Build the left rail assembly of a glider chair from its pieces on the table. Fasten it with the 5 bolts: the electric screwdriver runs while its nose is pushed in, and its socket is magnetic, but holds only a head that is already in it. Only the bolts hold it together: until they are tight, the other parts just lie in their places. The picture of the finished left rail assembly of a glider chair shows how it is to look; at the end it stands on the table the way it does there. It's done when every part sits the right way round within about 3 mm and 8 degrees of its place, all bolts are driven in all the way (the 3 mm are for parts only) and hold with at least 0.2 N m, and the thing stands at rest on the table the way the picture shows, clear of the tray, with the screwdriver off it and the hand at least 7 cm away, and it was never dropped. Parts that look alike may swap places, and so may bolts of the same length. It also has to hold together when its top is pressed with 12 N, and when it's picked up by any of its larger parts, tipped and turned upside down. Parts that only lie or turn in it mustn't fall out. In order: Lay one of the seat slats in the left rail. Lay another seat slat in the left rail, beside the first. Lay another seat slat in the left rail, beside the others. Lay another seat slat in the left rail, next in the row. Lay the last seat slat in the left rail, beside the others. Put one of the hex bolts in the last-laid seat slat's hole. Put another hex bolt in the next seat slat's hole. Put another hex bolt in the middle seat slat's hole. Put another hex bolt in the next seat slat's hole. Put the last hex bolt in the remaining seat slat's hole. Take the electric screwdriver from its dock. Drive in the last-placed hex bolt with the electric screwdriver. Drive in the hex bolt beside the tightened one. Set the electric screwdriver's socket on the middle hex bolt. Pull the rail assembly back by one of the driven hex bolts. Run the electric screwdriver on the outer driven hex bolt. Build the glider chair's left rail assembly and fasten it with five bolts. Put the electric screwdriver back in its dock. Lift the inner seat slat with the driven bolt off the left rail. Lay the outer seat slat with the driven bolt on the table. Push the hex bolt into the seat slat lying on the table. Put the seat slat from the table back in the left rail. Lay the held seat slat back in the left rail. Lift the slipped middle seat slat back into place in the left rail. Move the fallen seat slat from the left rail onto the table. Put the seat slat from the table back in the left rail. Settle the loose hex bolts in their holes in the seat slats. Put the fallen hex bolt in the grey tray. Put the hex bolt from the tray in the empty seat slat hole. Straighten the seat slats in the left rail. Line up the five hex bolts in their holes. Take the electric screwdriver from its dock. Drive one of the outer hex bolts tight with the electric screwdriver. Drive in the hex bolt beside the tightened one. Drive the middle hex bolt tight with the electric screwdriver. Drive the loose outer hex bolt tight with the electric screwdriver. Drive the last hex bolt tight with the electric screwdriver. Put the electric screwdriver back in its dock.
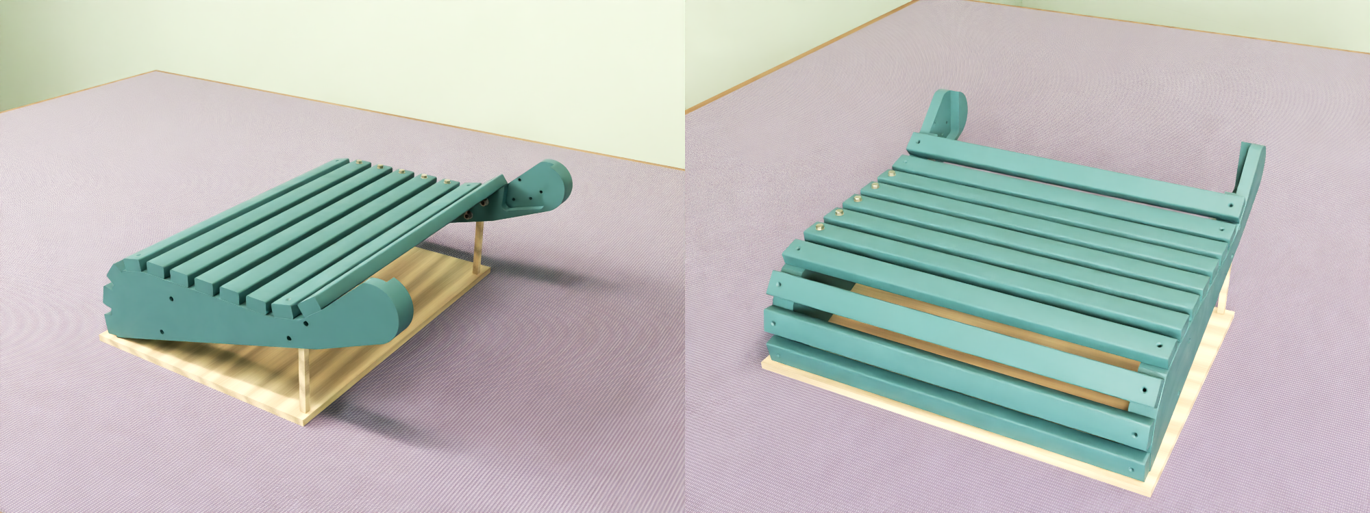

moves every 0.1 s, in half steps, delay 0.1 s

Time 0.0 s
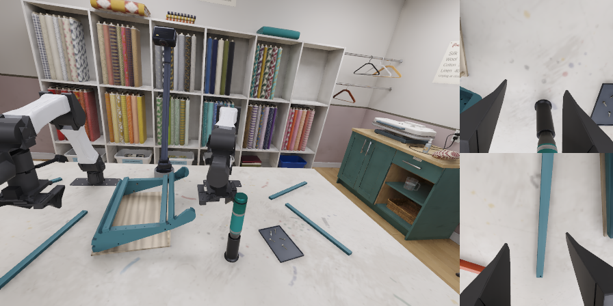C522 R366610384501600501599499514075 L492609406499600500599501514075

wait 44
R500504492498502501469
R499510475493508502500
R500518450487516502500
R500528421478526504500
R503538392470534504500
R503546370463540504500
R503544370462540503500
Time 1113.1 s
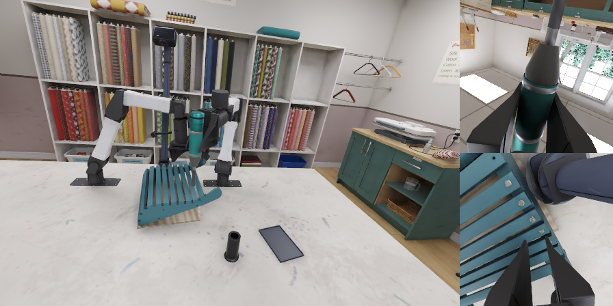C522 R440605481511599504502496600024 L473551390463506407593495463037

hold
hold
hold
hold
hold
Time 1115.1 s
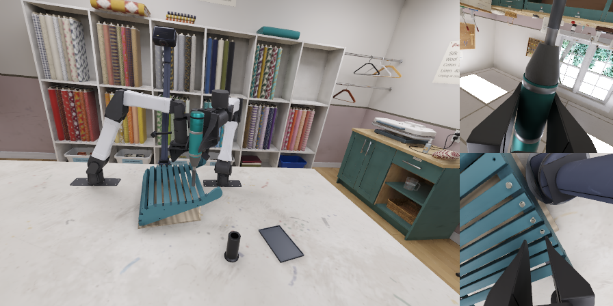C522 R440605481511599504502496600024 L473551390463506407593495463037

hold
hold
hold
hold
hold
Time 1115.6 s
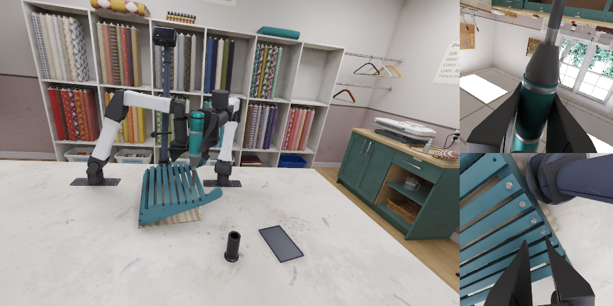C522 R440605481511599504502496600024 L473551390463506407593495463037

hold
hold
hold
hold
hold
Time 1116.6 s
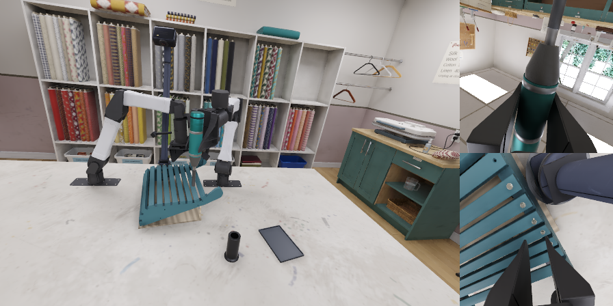C522 R440605481511599504502496600024 L473551390463506407593495463037

hold
hold
hold
hold
hold
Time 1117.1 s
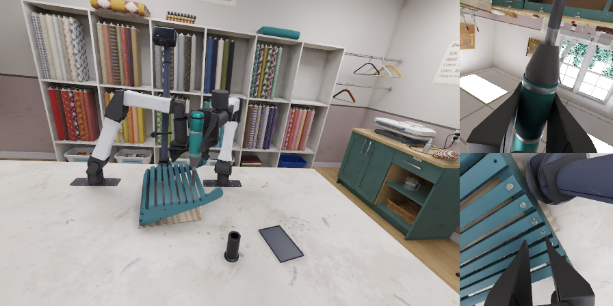C522 R440605481511599504502496600024 L473551390463506407593495463037

hold
hold
hold
hold
hold
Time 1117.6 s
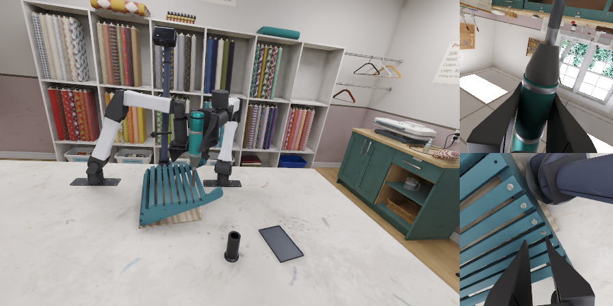C522 R440605481511599504502496600024 L473551390463506407593495463037

hold
hold
hold
hold
hold
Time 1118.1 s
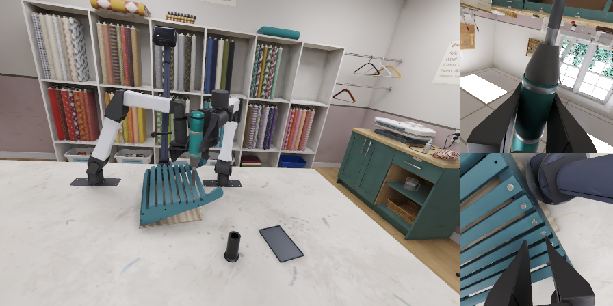C522 R440605481511599504502496600024 L473551390463506407593495463037

hold
hold
hold
hold
hold
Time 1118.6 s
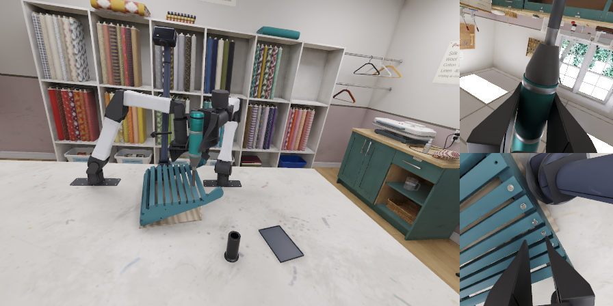C522 R440605481511599504502496600024 L473551390463506407593495463037

hold
hold
hold
hold
hold
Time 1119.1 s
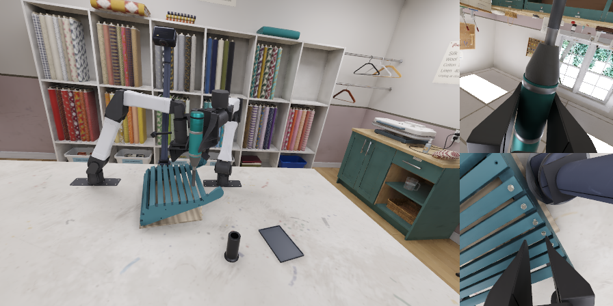C522 R440605481511599504502496600024 L473551390463506407593495463037

hold
hold
hold
hold
hold
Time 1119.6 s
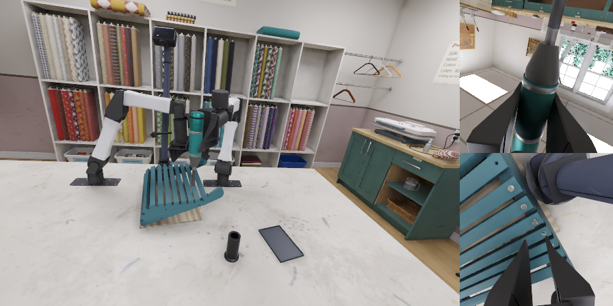C522 R440605481511599504502496600024 L473551390463506407593495463037

hold
hold
hold
hold
hold
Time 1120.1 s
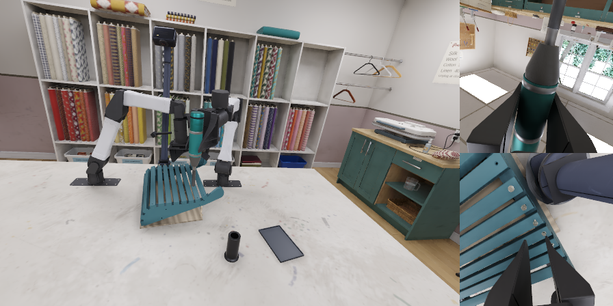C522 R440605481511599504502496600024 L473551390463506407593495463037

hold
hold
hold
hold
hold
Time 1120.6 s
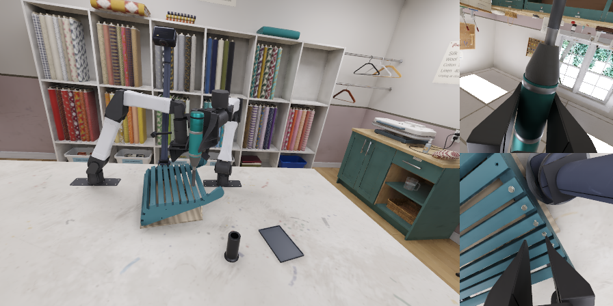C522 R440605481511599504502496600024 L473551390463506407593495463037

hold
hold
hold
hold
R508516509501502504500
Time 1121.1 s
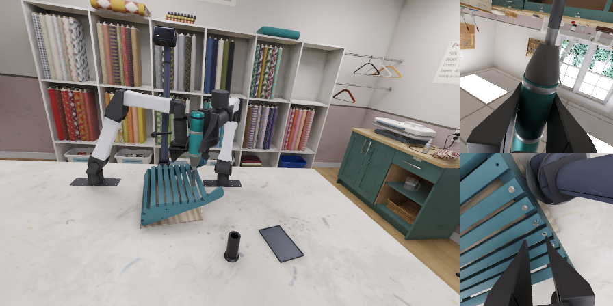C522 R440605481511599504502496600024 L473551390463506407593495463037

R514518515498500508500
R519524520495500509500
R524530524495500511500
R520528523
R513524519497500510500
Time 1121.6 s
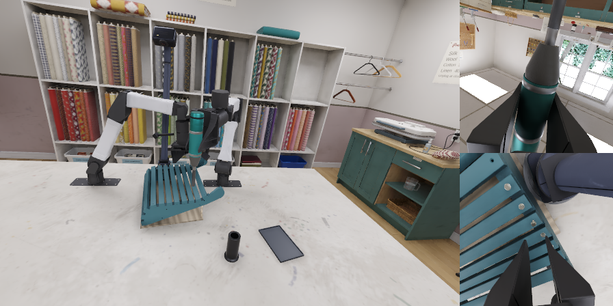C522 R442607483509600503502496600024 L473551390463506407593495463037

R505522510497502510500
R503520503497502510500
R502520501
R502522501497502510500
hold
